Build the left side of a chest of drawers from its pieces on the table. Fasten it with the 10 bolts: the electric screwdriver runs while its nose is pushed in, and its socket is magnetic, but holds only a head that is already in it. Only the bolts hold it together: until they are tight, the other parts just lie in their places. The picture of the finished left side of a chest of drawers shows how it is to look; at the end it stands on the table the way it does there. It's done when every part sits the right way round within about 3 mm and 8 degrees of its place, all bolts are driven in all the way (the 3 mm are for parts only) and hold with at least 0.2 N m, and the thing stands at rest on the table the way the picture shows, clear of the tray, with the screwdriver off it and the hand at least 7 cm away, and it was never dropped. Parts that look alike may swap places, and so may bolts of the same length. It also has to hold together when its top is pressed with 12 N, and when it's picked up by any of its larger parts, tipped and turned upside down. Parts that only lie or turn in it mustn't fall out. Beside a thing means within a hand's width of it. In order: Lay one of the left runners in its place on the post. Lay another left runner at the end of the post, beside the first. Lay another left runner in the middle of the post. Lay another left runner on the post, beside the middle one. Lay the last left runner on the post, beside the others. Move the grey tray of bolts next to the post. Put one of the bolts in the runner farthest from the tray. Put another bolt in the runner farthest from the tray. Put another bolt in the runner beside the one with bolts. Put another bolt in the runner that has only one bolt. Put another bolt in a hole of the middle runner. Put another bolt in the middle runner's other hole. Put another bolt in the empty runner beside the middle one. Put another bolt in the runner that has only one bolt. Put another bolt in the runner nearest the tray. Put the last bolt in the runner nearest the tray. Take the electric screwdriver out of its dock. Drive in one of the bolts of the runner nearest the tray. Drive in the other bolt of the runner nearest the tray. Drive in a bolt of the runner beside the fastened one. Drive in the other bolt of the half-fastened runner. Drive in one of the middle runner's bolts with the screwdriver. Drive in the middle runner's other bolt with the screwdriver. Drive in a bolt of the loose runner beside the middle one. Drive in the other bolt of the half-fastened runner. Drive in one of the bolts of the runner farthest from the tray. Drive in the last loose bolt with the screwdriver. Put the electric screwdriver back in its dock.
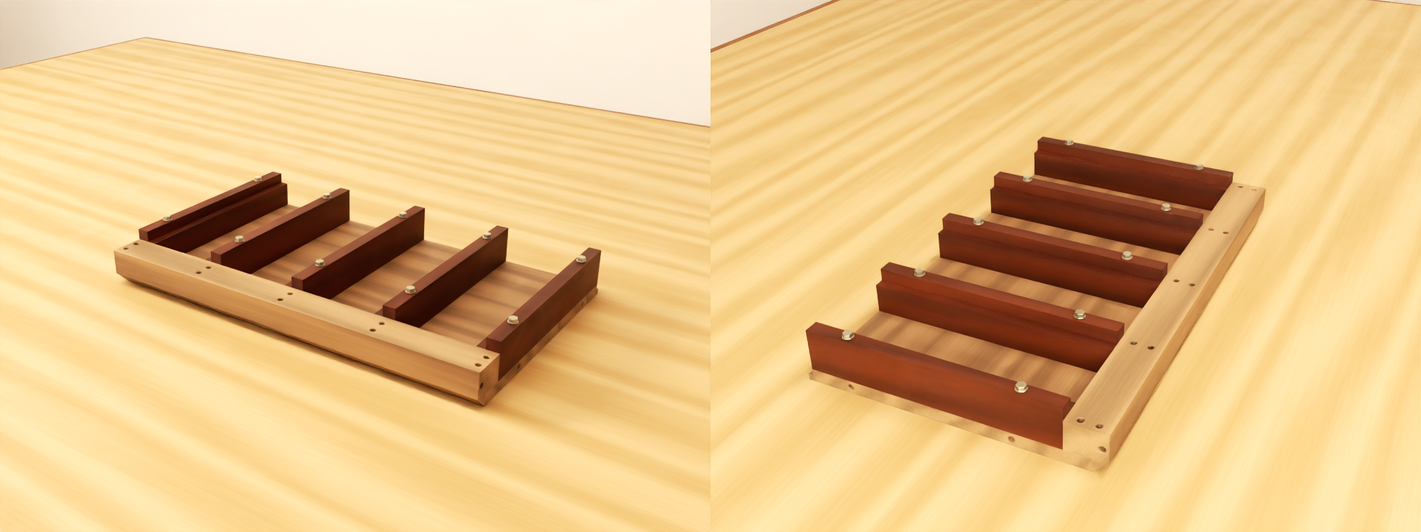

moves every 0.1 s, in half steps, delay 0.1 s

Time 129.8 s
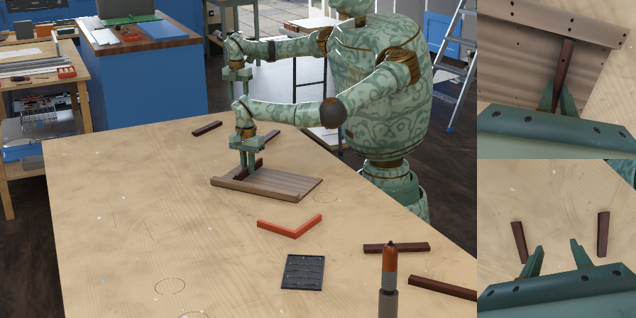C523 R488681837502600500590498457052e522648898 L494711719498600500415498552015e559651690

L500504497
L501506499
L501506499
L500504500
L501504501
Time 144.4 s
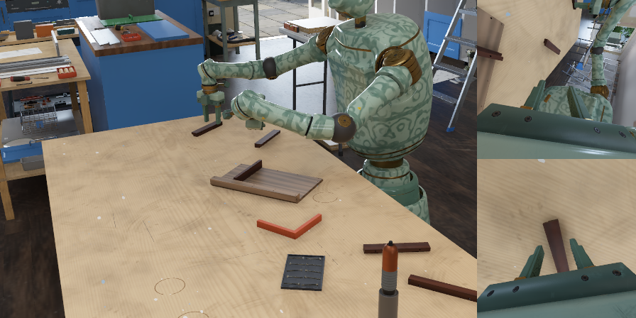C523 R459709852502600500581498441052e521664888 L507670739522546586512411544044e566662687

R503520500
R503516500
R503512500
hold
hold
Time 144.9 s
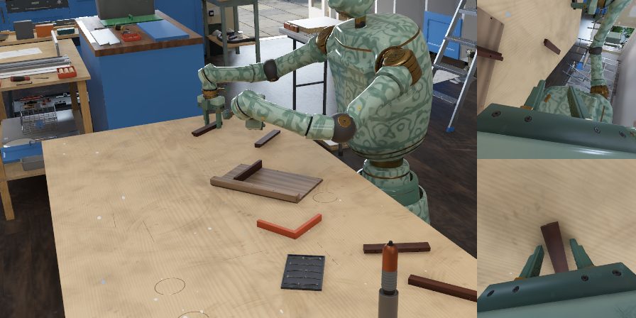C523 R459714852502600499581498441052e522666887 L507670739522546586512411544044e566662687

R500498500500500500466
hold
hold
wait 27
R501496501
R501484501 L503498500e499508507
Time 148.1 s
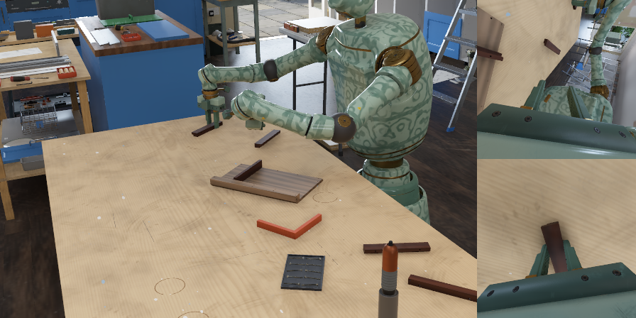C523 R459713852502600499581498441028e522666887 L507670739522546586512411544044e566662687

R501468499 L506498497e499514513
R504442490499496501500 L507500496e500518514
R510422479497492500500 L508502497497500500500
R522420457493484501500 L510502496
R534428435489472503500e492484500 L511502491496502501500e511484475
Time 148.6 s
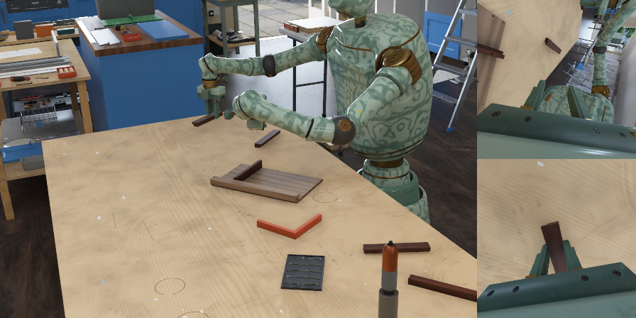C523 R461698847501600497584498446028e520660889 L509670738522547585512412545044e566665689

R542444418486460506500 L514502489493502501500
R544458408482450507500 L516504487489500503500e515484473
R546474402480446511500 L517506489489500503500
R549484399480446514500 L518506487487500504500
R551488398480448517500e501542467 L520506486486500503500
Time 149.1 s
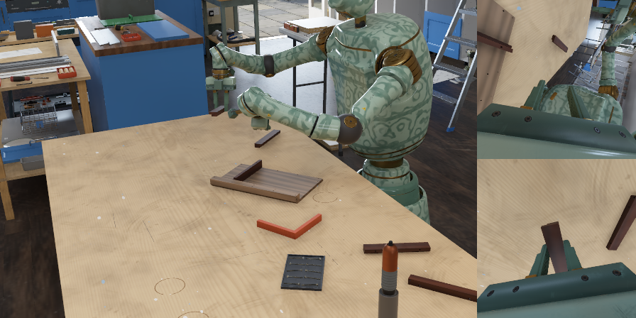C523 R473688824496598482599502488028e519663886 L513671735521555581515417553044e570662682

R551488398480448517500 L521508484484500504500
R551490398482448518500 L521508484484500504500
R549488399483448523500e504548445 L520506486486500503500
R551488401483450526500 L517506486489500503500
R549490402485450527500 L514506489490500501500
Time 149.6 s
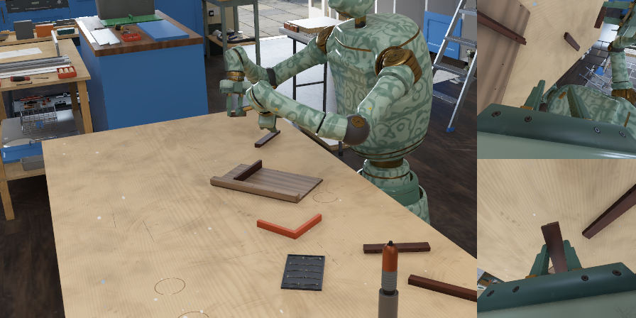C523 R488685795490592461589525537028e520675872 L518674730519567572517426564044e575661678

R549490402483452528500e517550429 L513504490493500501500
R549490402485452530500 L511502491494502503500
R549490402485454533500e527548422 L511502494
R549490402486456534500 L507500496497500500500
R549488402486458537500e535540422 L506500497
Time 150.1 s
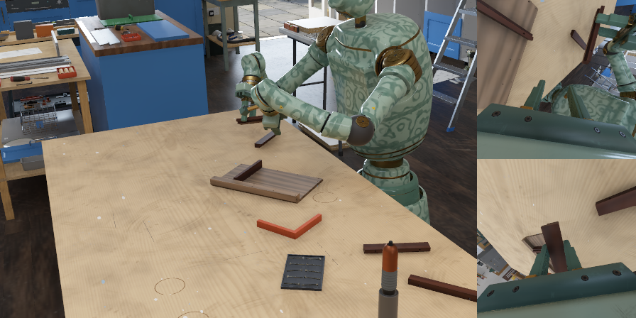C523 R499684772485583446559551562028e525687852 L520675729518570569518428567044e577661676

R551488401486458537500
R552490402489464534500e537526426
R551492404490472530500
R546492411493482521500
R541492422496490510500e518500439
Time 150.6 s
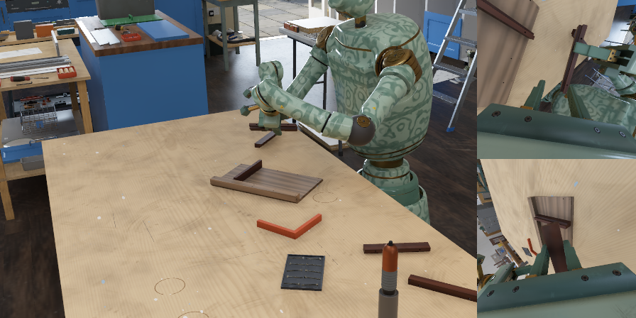C523 R512682746481573434522569570028e532692833 L520675728518570569518428567044e577661676

R531494443499496504500
R521496465
R510498484
R504498496499500499500
hold
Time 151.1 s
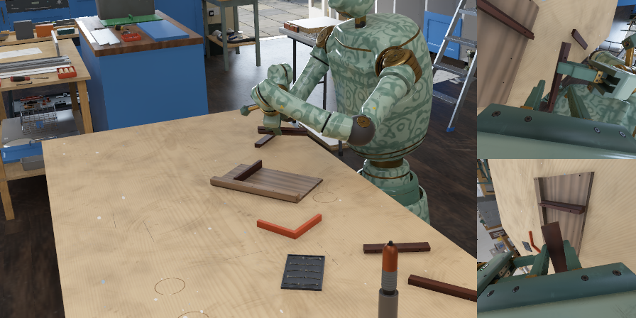C523 R516681737481572433519570569028e534691825 L520675728518570569518428567044e577661676

hold
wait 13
L503502503
L504508510
L507516518
L509522523
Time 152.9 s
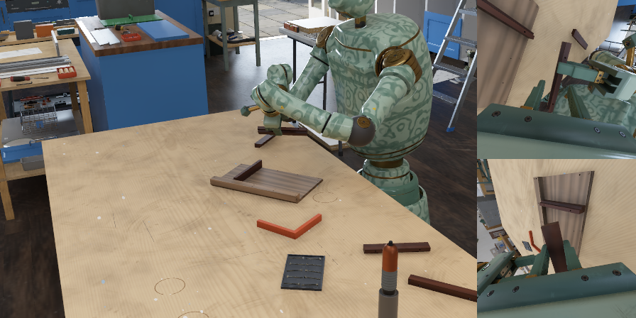C523 R516681737481572433519570569028e534691826 L521676730518570569518429568044e578663676

L509524525
L509522523
L507516518
L504512513
L503508508
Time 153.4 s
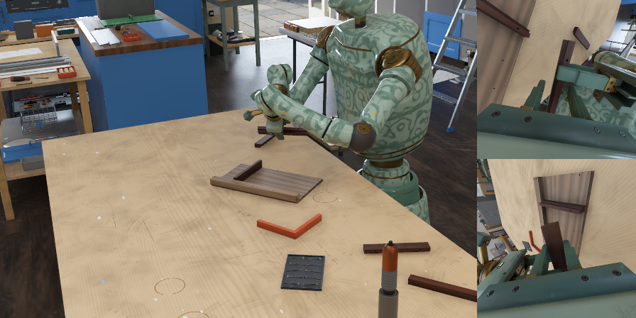C523 R516681737481572433519570569028e534691826 L523682736518570569518428567044e579667678

hold
hold
L501498501500500500463
hold
hold
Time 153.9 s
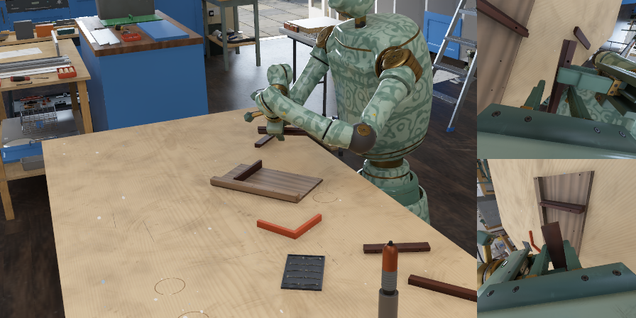C523 R516681737481572433519570569028e534691826 L523682736518570569518428567018e579668679

hold
hold
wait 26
R500500500500500500524
hold
hold
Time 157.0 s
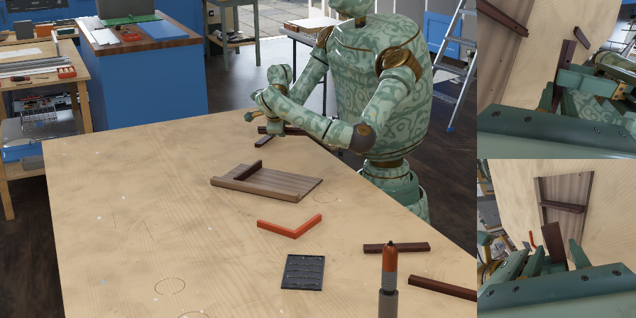C523 R516681737481572433519569569052e534691826 L523682736518570569518428567015e579668679

hold
R501498501
R504490510
R506480520
R509466534
R510454549 L500500500
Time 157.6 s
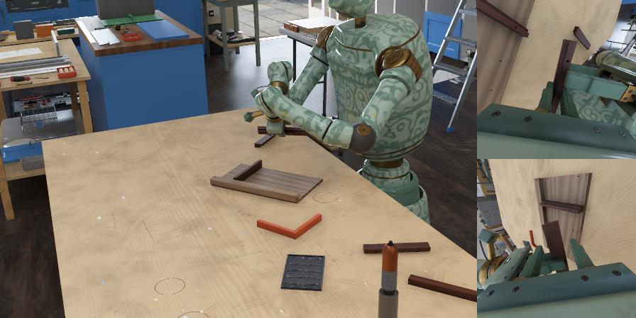C523 R517677741481572433519570569052e533690827 L523682736518570569518428567015e579668679

R502458569503502497500e468484533 L489502500499500499500
R492472585507506493500 L475504500497498497500
R481486593514512486500 L456508499486486492500
R475496596520516480500 L443512497473472485500e458474523
R472506596521518479500 L442512496466464480500
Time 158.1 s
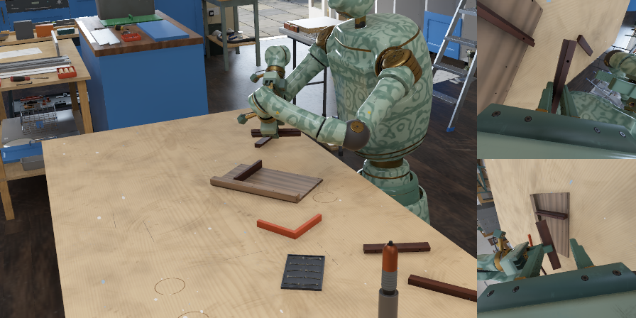C523 R515671763483579441531561573052e521682843 L514685735517575564506435575015e572664682

R469512599523522477500e461448591 L445512496463460480500
R468514598524524476500 L448512493462456482500
R465514598525524477500 L446512492462454485500
R465514598525524480500e486448585 L446514492462454487500
R466514596524526482500 L449518492463452492500
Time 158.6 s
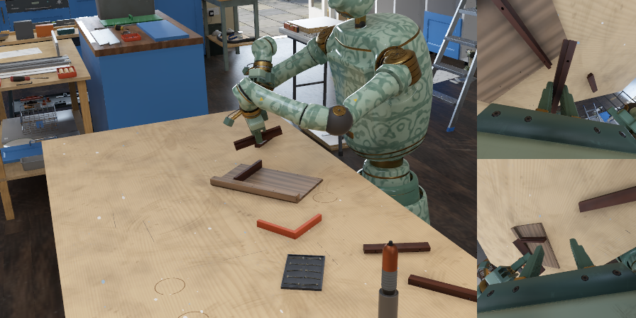C523 R506674788489592462557538573052e514669866 L500688733511591540465465587015e561654689

R466516596525526483500 L450520493465450493500
R466514596525526483500 L450520493466450494500
R466512596525526486500e509456562 L452522492466450497500
R468512595527526487500 L453526490466448503500
R468514595525526489500 L453538490469452506500
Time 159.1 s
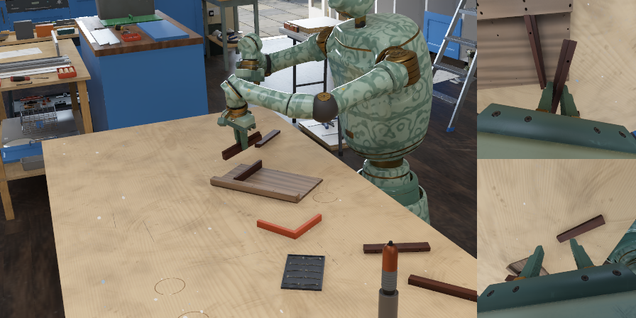C523 R497678813497599485577512563052e516656884 L488694730502599513427493568015e553648699

R468512595524526490500 L452548492475458506500
R469512591520520494500 L465554496483472503500
R471510581514514497500 L480554497492488503500
R478508562510508499500 L492546497
R486504542 L497534500
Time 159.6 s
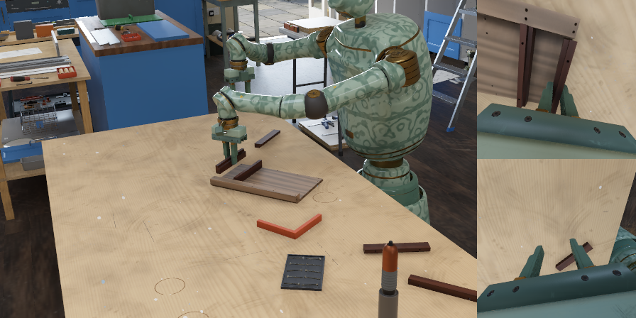C523 R490681835501600501587499550052e521649896 L480707729499600500414499551015e549651709

R493502521 L500520500
R499500507
hold
hold
hold
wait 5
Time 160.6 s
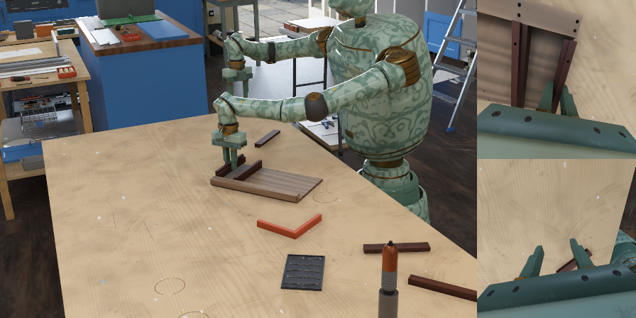C523 R489681838501600501587498550052e522649897 L480710729498600500414499552015e549652710

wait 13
L500500497
L497502494
L497504494
L499506496
L501506499
L500506500
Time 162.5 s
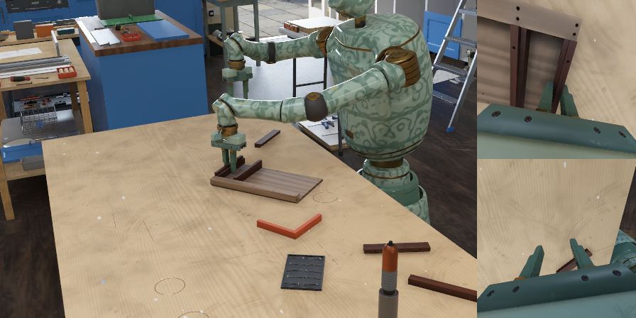C523 R489681838501600501587498550052e522649897 L479712727498600500414499552015e549652711

L500504500
hold
hold
hold
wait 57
L503502500500500500523
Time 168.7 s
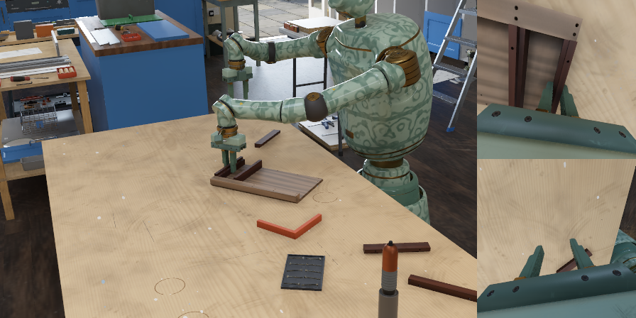C523 R489681838501600501587498550052e522649897 L479712727498600500414499552015e549652711

hold
hold
hold
R503500497 L500496500
R508502489500502500500 L500484500
R515504476500506500500 L500466500
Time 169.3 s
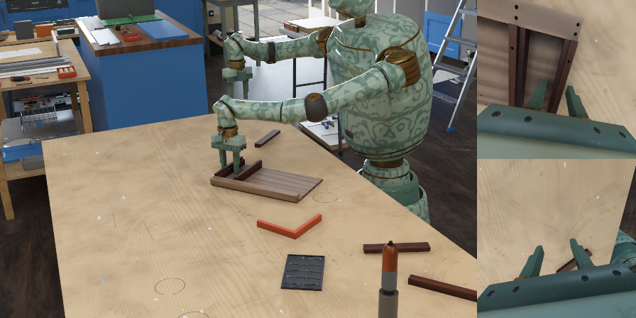C523 R489681837501600501587498549052e522649897 L479712727498600500414499551038e549652711

R525506457500518500500 L503442503503502500500
R534510443500532500500 L509424508507508504500
R537514438500544500500 L516420518518518513500
R539516435500552500500 L523426528528526520506
R539520435499554499500 L531436537534532525500
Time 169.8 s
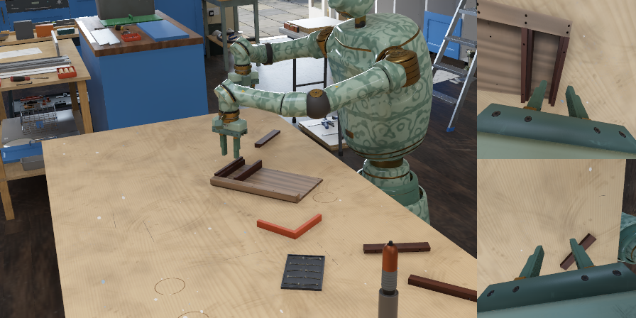C523 R496685824501600502597498524052e516649889 L481695730492599509420488559038e553649699

R539522438497554500500 L538444544534534528500e545538440
R538528439499554501500 L544452547534534531500
R538534439500552500500 L547458549533534532500
R535540442499552499500 L550462549531532537500
R530546450499550499500 L551466551530532538500
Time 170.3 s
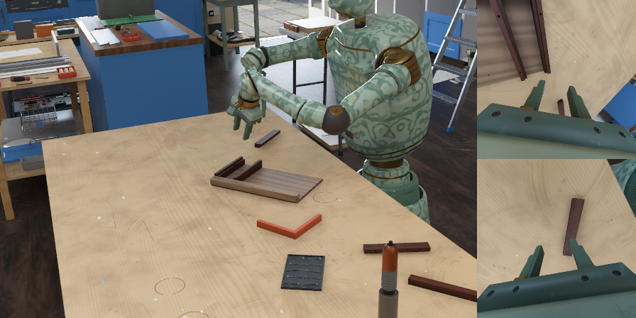C523 R506693806502600501597499475052e510652877 L491682743474587543449450570044e566660686

R525556463500538500500e501540467 L553470552528530539500
R518558473499522501500 L553472552528528542500
R510546487 L553472552527524547500e562578508
R504530496500502500500 L554474551526522545500
R500514500 L557474551521518541500
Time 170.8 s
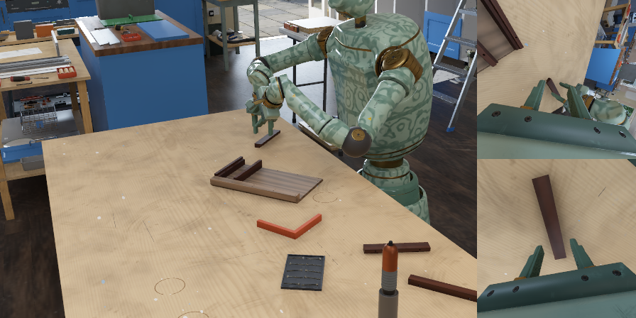C523 R510706798502600500588498452052e511660871 L506673758458556572496420560044e581679686

R500504500 L554476548516512532500
L543482537510508518500e528534517
L527490524506504508500
L513496513
hold
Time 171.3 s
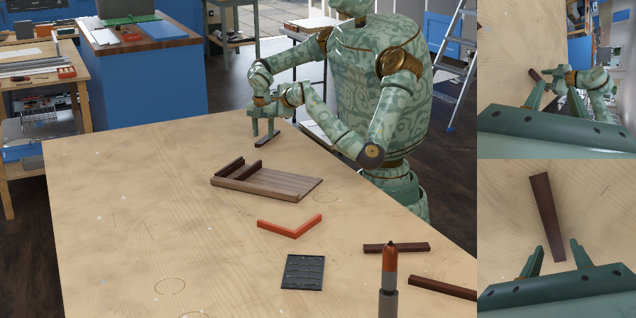C523 R510707798502600500588498452052e512661871 L515669766454542578513416553044e588687689

hold
hold
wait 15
R501500501
R500508500
R500516500
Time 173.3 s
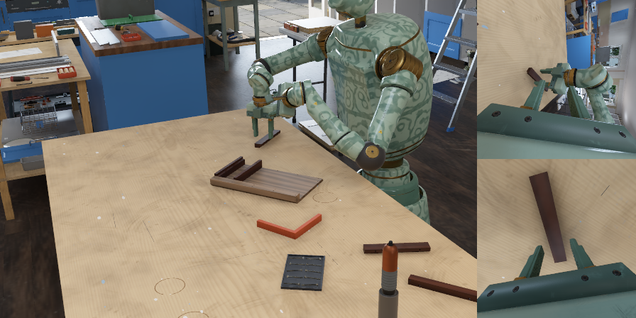C523 R510708798502600500588499452052e512661871 L515669766455542578513416553044e588687689

R500522500
R501522501
R501518501
R501512501
R500506500
